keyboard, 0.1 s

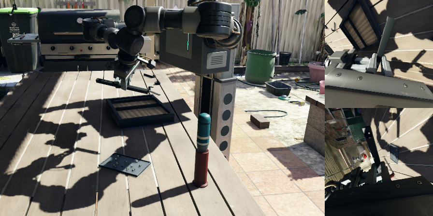R -165 323 1164, -15 42 -89, 11 90 41, 13. L -134 322 1136, -14 85 50, -39 42 -82, 14. Base. Camera 543, 1 34 94, 100 -2 0

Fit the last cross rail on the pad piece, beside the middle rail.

R> x13 L> z14
